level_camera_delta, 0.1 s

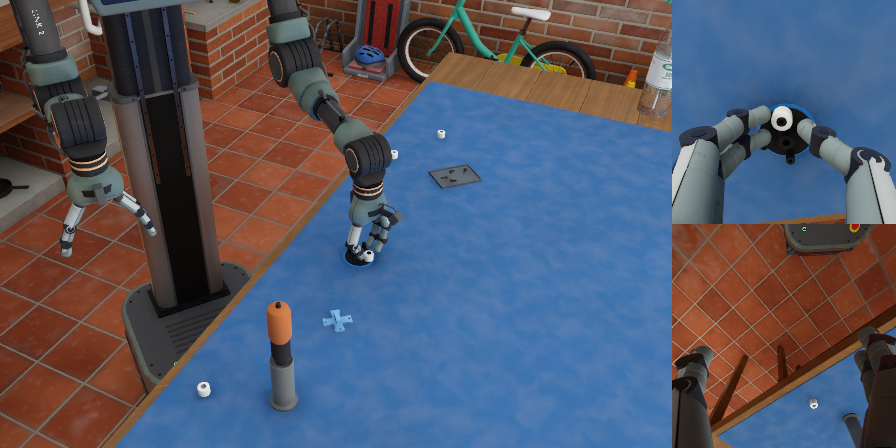R -399 740 911, 0 100 0, 88 0 47, 126, tips 0 -75 146, 12 74 147, -12 74 147. L 77 888 1063, 4 100 2, -69 4 -73, 23, tips 0 21 146, 12 -20 147, -12 -19 146. Base. Camera 924, 1 61 79, 100 -1 0

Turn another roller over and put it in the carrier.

R500500500 L504481510500500500512t500506500i500494500m500494500 B500500500
